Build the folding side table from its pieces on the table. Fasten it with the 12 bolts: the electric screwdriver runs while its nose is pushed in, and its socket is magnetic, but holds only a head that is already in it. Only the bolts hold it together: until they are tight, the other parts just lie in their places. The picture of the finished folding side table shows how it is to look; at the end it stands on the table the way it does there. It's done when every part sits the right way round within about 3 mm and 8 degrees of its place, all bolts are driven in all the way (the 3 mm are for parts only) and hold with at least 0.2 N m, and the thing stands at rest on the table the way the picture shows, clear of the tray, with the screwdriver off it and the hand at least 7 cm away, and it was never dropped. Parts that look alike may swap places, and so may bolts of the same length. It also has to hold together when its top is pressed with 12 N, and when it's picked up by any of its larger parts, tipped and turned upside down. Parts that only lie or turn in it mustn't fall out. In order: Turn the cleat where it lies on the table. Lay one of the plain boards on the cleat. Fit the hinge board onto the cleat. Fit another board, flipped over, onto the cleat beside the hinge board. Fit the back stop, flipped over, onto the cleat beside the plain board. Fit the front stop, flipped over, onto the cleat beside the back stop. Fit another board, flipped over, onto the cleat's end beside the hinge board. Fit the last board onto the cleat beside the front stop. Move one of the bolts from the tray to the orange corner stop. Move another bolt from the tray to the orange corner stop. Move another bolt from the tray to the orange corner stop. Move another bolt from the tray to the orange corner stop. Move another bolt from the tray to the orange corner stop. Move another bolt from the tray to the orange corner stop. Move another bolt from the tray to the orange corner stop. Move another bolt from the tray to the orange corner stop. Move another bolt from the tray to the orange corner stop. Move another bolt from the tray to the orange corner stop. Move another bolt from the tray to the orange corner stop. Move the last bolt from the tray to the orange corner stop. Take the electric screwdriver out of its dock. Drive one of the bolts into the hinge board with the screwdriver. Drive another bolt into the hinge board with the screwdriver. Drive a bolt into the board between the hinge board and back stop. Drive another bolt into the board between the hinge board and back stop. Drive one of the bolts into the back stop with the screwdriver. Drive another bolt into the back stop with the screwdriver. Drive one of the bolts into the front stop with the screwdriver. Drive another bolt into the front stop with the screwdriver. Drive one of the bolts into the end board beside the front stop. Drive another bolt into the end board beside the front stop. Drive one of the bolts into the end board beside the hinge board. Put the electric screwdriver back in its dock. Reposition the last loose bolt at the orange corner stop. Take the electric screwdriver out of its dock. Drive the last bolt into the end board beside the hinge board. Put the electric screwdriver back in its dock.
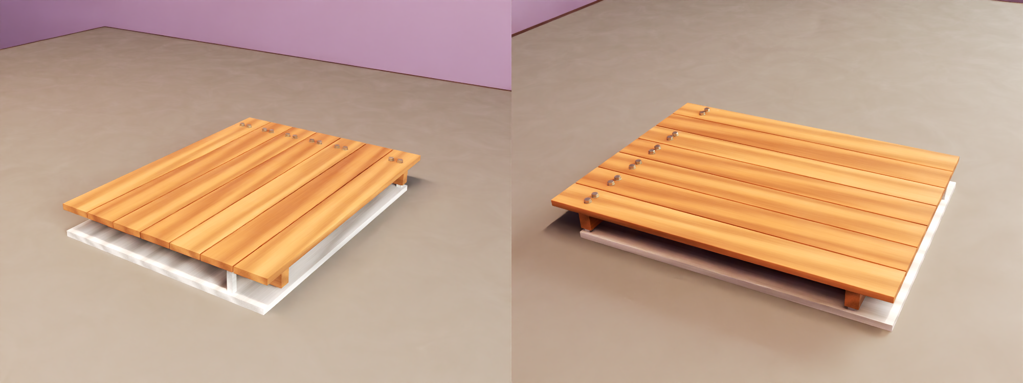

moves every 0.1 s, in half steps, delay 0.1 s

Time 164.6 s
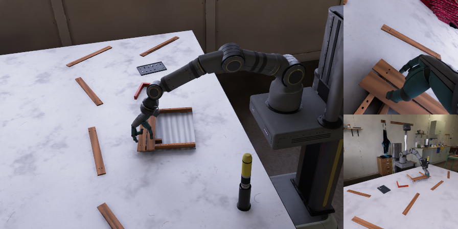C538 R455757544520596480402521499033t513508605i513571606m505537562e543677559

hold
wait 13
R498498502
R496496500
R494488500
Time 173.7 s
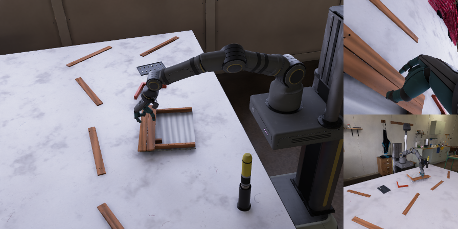C538 R457752574526595516404523518033t513508605i513571606m505537562e544677555

R511502605546512493500
R511504603544512493500
R510506592540510495500
R509512568530508496500
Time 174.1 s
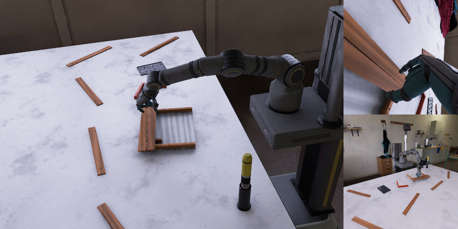C538 R459753591531588535407521529033t513508605i513571606m505537562e542681554

R505514542
hold
R501506508
hold
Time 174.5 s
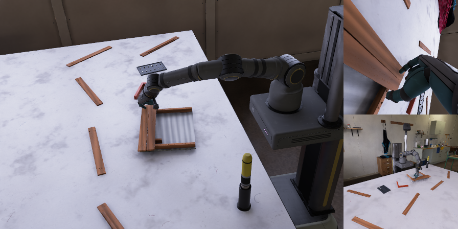C538 R459754596533585541407520532033t513508605i513571606m505537562e542684554

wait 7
R500502502
hold
hold
R500504502
R498502504
R498502506
R499502508
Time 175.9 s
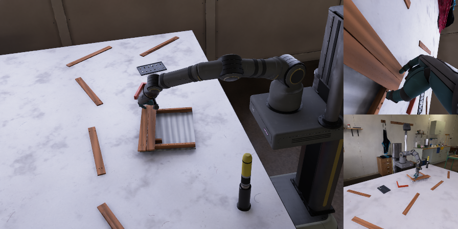C538 R459755596532585542407519532033t513508605i513570605m505537562e541684554

hold
hold
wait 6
Ri500502499e499496508
hold
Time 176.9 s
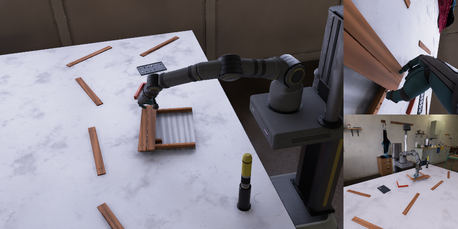C538 R459755597532585542407519532033t513508605i513570605m505537562e541684554

hold
Ri500502500
hold
Ri500501501
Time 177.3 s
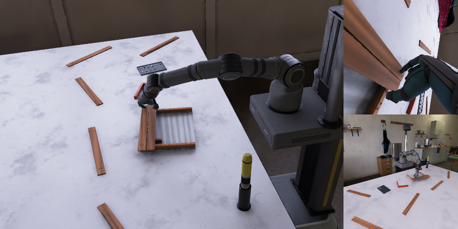C538 R459755597532585541407519532034t513508605i512572605m505537562e541684555

Ri500500501
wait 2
Ri500499500
Ri501499500
hold
R498500500
R498500498
R500500496
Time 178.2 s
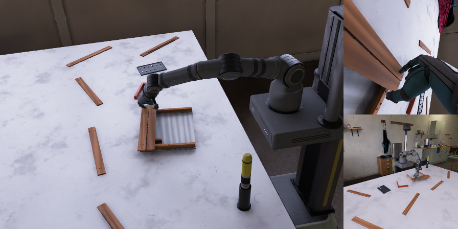C538 R459755597532585542407519532033t513508605i513571605m505537562e541684555

R504502496
R506502498
R508502501i500499500
R506500506
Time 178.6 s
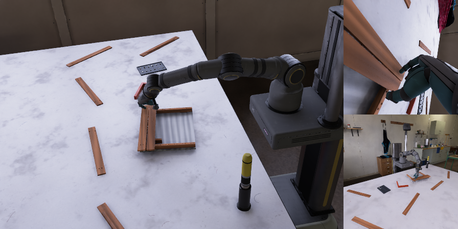C538 R459755596532585542407519532034t513508605i512572605m505537562e541684555

R503500510
R499502512
R495502510
R492502507
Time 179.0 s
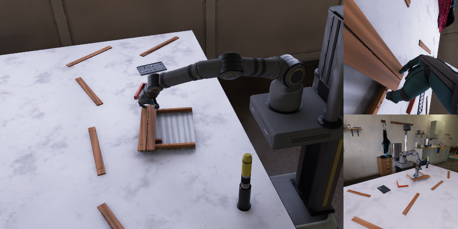C538 R459755597532585541407519532033t513508605i513570605m505537562e541683555

R492500501
R492500497
R494500494
R497502492i501502500
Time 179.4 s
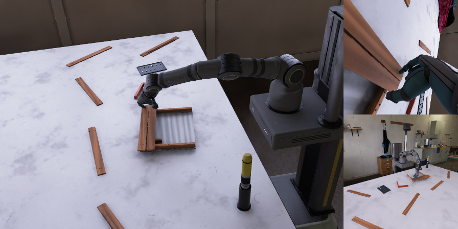C538 R458755597532585541407519532033t513508605i513569605m505537562e541684556

R501502492
R506500494
R508500495
R506502502
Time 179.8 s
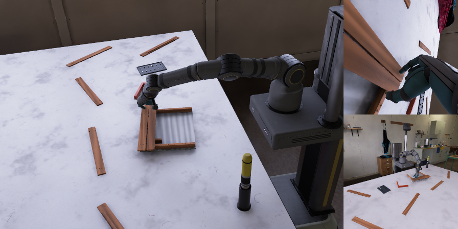C538 R458755596532585542407519533034t513508605i513571605m505537562e541685556

R502502506
hold
R500502506
Ri500499500
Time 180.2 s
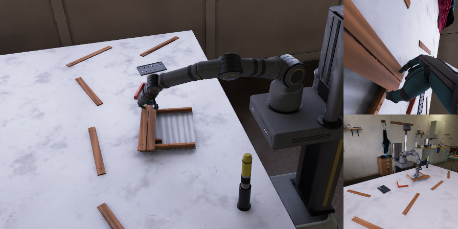C538 R459755597532585542407519532034t513508605i513571605m505537562e541684555

Ri500499500
hold
hold
Re499488518
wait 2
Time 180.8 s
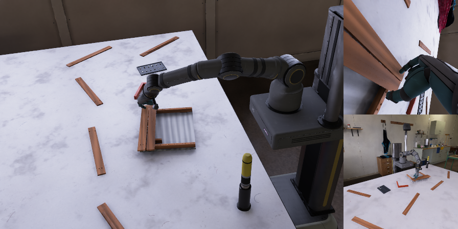C538 R459755597532585541407519532033t513508605i513571605m505537562e541683557

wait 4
Ri501499501
hold
hold
hold
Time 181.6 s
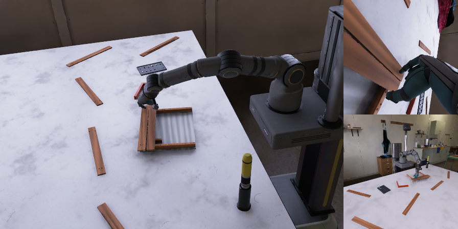C538 R459755597532585542407519532033t513508605i513571605m505537562e541682557

hold
hold
hold
hold
Ri500499500
hold
Ri500499499
Ri501500499
hold
hold
hold
hold
Ri501499501
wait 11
Ri500499500
Ri500499500
Ri500499500
R502498502i501500500
R502496502
R504494502
R508494501
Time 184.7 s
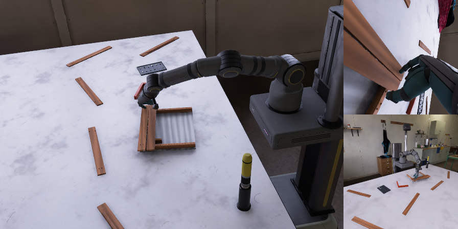C538 R459755597532585541407520532033t513508605i513571605m505537562e541682557

R510494501i499500500
R512498501
R510502501
R506504502
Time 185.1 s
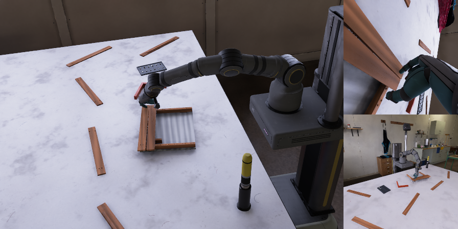C538 R461754597532585541407520532033t513508605i512571605m505537562e542680557

hold
hold
hold
hold
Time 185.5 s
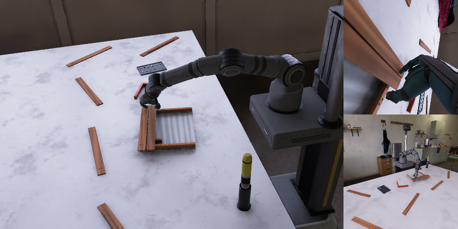C538 R461755597532585542407519532033t513508605i513570605m505537562e542680556

hold
R500500500
Ri501500500
hold
hold
hold
hold
R500502502
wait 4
R500502500
R498502498
R496502500
R494500502
R496502504
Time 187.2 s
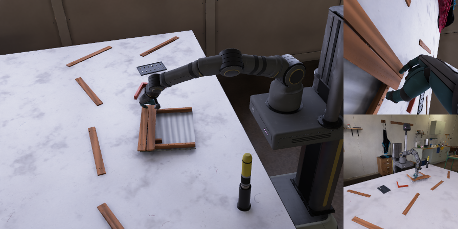C538 R461755597532585542407519533033t513508605i513570605m505537562e542681556

R500502506i500501500
R504502506
R508502505
R508502501i500501500
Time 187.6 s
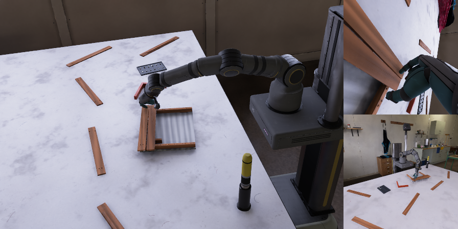C538 R460755597532585542407519532033t513508605i513570605m505537562e542681557

R508502499
R506502496
R504500494
R500502494
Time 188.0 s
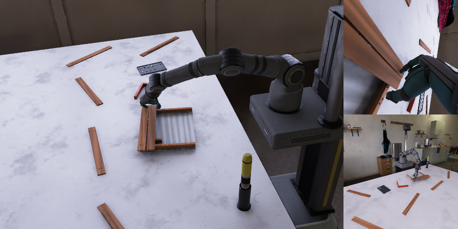C538 R461755597532585542407519532034t513508605i512572605m505537562e542680556

R498502494
R494502498i501498501
R494502500
R494502504i502499501
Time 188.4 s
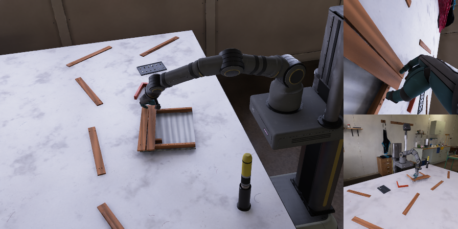C538 R461755596532585542407519533033t513508605i512570606m505537562e542681556

R494502506i502500500
R498502506
R504502504
Ri501503500
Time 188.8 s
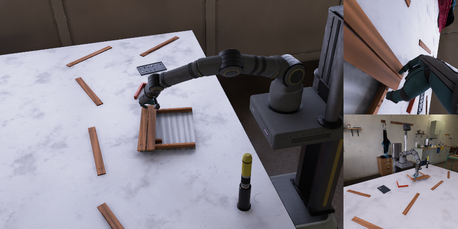C538 R460755597532585542407519533032t513508605i513568606m505537562e542681557

Ri501504500
hold
hold
Ri500502500
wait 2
R500502502i500503500
Re499490518
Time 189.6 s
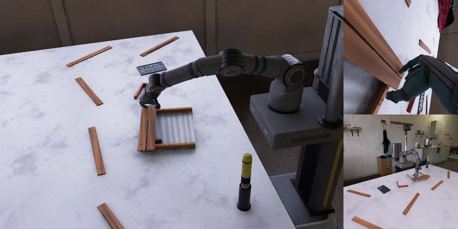C538 R461755597532585542407519532033t513508605i513570605m505537562e542680556

hold
hold
hold
hold
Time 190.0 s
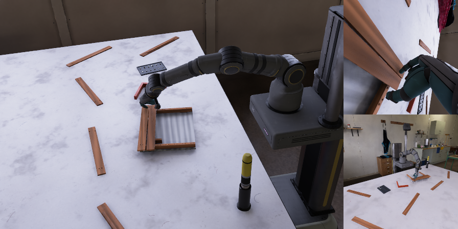C538 R461755597532585542407519532033t513508605i513571605m505537562e542679558

hold
hold
hold
hold
Ri500501500
hold
hold
hold
hold
hold
hold
hold
hold
Ri501501500
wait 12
Ri500500501
hold
hold
Ri501500500
hold
Ri501501499
hold
hold
hold
hold
hold
R498496506
R497490512
R490488535
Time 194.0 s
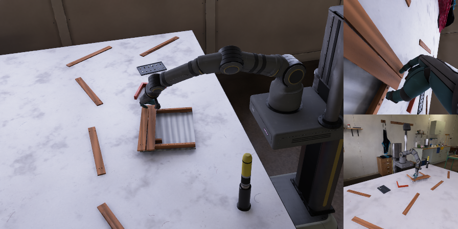C538 R461755597532585542407519532033t513508605i513571605m505537562e542679559

R482490559
R482502561i499500500
R487516545502500500500
R493524520
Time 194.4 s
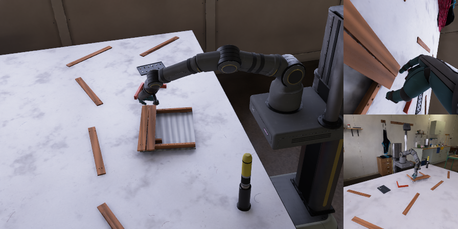C538 R459754605533585541408520533034t513508605i513571605m505537562e540681564

R496524502502500500500
R499516492
R499508484
R501500480
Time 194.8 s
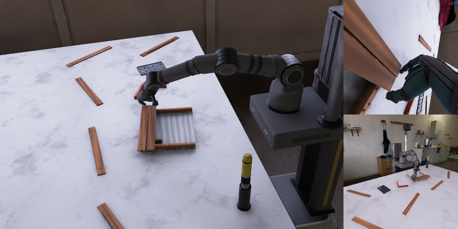C538 R458757606533584542408520533034t513508605i512571605m505537562e539684564

R500498478
R500498474i501498501
R498498474i502498501
R498498474i502497501
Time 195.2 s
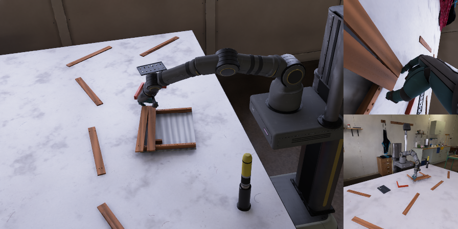C538 R458757603533584542408520533035t513508605i511573605m505537562e539684562

R498500476i502496500
R501500480i502496500
R501500484i502496500
Ri502496500
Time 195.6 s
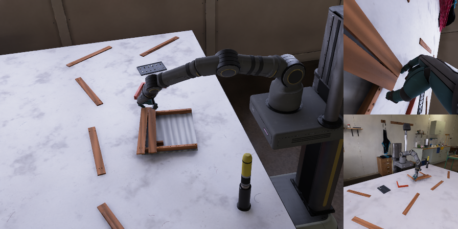C538 R458757600533584542408519533034t513508605i512572605m505537562e540684561

Ri502496500
hold
hold
hold
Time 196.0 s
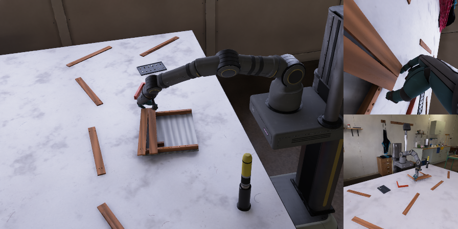C538 R458757599533584542408519533033t513508605i513571605m505537562e540684561

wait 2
Ri501496500
hold
R500498496
R498486496
R496474496
R494464496i500498500
R496462498
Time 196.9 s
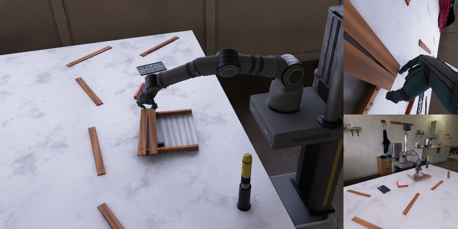C538 R457755598533584542408520533032t513508605i514568605m505537562e540683561

R496472500i499502500
Ri499503500
hold
hold
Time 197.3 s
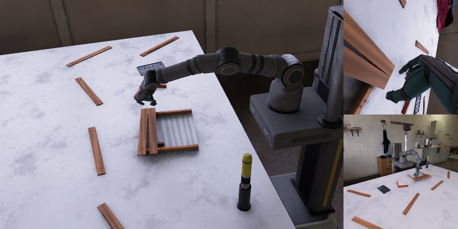C538 R457751598533585542408520533033t513508605i513570605m505537562e540682561

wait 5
R502500500
R503498490
R504496474500496502500
R506494443500492506500
R508492415501488508500
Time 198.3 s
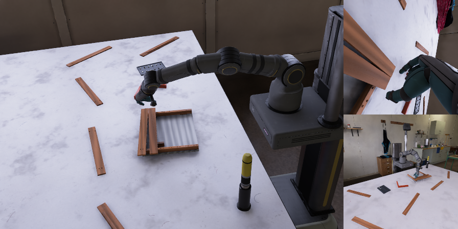C538 R457751596532585542407519532033t513508605i513570605m505537562e541681561

R508490389501486510500
R510490377499484510500
R511492373499484512500
R511492371499484512500
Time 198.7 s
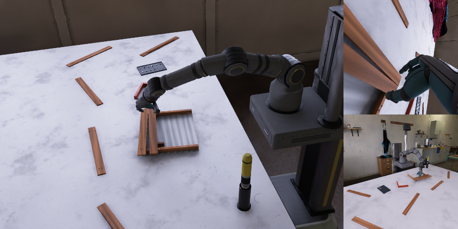C538 R458749580524586545404514525033t513508605i513570605m505537562e545677552

R511492371499484512500
R511490371497482510500
R511490373497482510500
R513492371497482510500
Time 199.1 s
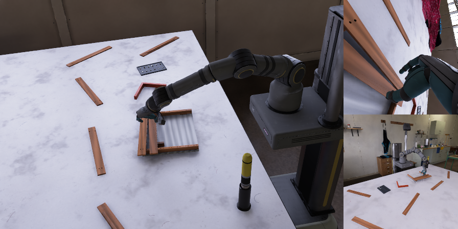C538 R459748558514588546401508515033t513508605i513570605m505537562e552674541

R513494369495482510500
R513494367495482510500
R513494371495482510500
R514492377495482510500
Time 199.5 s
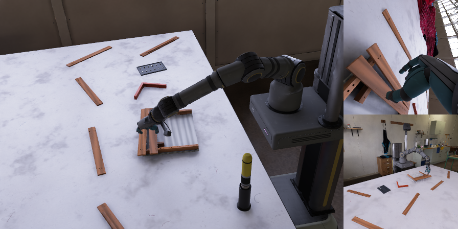C538 R461747537504589545400502505033t513508605i513570605m505537562e556675534

R511494399495486508500
R507494423496488506500
R503496456
R500498478
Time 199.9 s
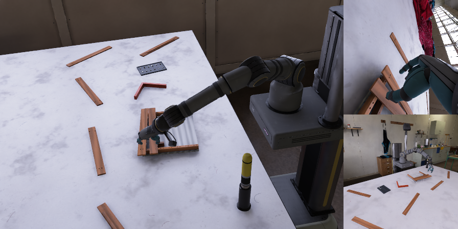C538 R462746523498590543400498498033t513508605i513570605m505537562e559676530

R500498494498498500500
hold
hold
hold
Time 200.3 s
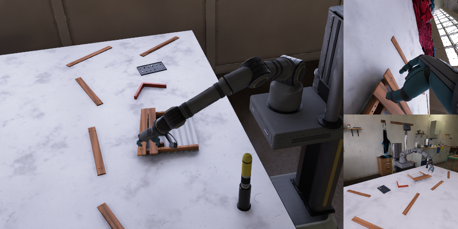C538 R462746522497590543400498497033t513508605i513570605m505537562e559676530

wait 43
R502504502500498500500
R508516501500494500500
R514532503500488500500
R522548504498484500500
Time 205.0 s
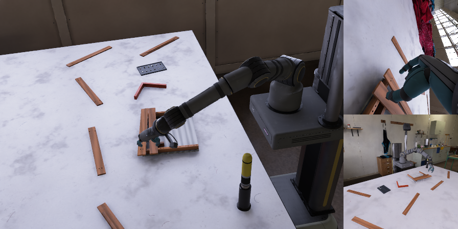C538 R462748522497590543400498496033t513508605i513570605m505537562e560676530

R523556508498482500500
R517552513
R507542514
R501528510
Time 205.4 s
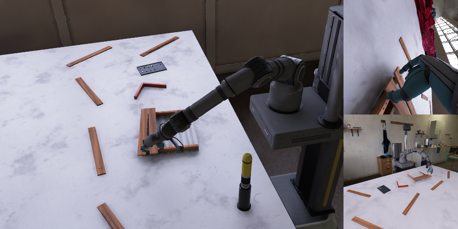C538 R465755523493591542401498488033t513508605i513570605m505537562e561676528

R499516508
hold
hold
hold
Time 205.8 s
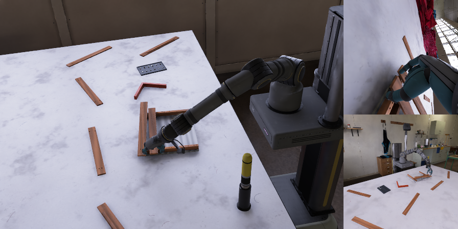C538 R465758524493591541401498487033t513508605i512571605m505537562e561677528

hold
hold
hold
Ri501500500
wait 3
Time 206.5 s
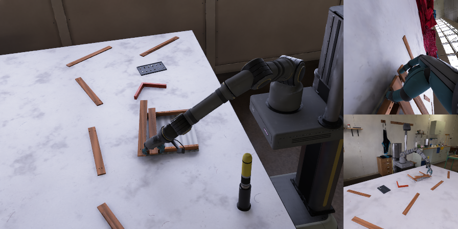C538 R465758524493591541401498487033t513508605i513571605m505537562e561677528

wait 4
Ri500500501
hold
hold
Ri500499500
hold
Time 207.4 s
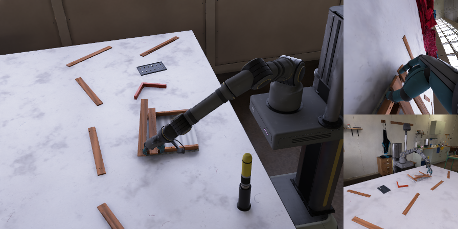C538 R465758524493591541401498487033t513508605i513571606m505537562e561677528

hold
hold
Ri500500499
hold
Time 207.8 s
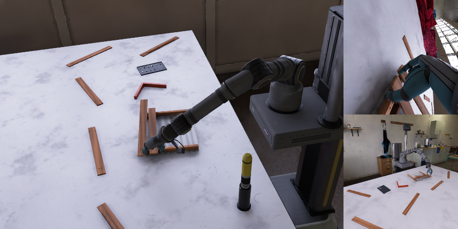C538 R465758524493591541401498487033t513508605i513571606m505537562e561677528

hold
hold
Ri500499500
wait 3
Ri500499501
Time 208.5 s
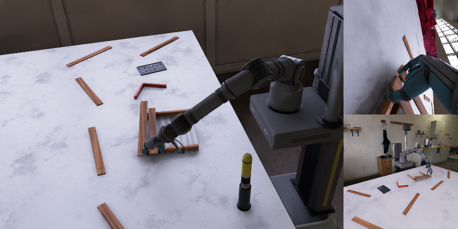C538 R465758524493591541401498487033t513508605i512571605m505537562e561677528

hold
hold
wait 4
Ri501501500
Rt500506500i500495500
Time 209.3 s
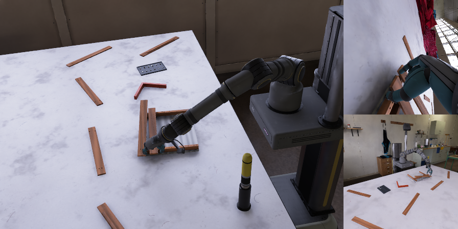C538 R465758524493591541401498487033t513508605i512570606m505537562e561677528

Rt500511500i500490500
Rt500511500i500490500
Rt500511500i500488500
Rt500501499i501495499
